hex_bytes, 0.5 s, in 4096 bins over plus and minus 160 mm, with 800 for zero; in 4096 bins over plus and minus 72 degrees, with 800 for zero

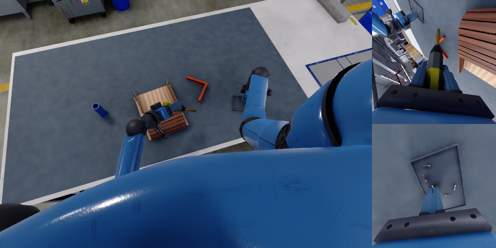R 338 865 495, 0 100 0, -24 0 -97, 2. L -55 686 365, 55 47 69, -74 66 14, 38. Base. Camera 880, 0 93 37, 100 0 0

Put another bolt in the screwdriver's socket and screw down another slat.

7EA8157B47FE7F9823FFF800800800800800800B3B800800800
